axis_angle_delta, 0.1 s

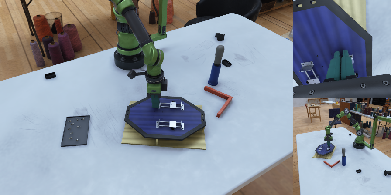R 409 -90 72, 3 4 -100, -82 57 0, 6. Camera 1015 -469 768, -64 36 -68, 49 87 -1

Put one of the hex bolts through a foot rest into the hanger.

position: 0.0 0.0 -0.4; rotation: 0.29 -0.59 0.76 0.1; gripper: 0.0
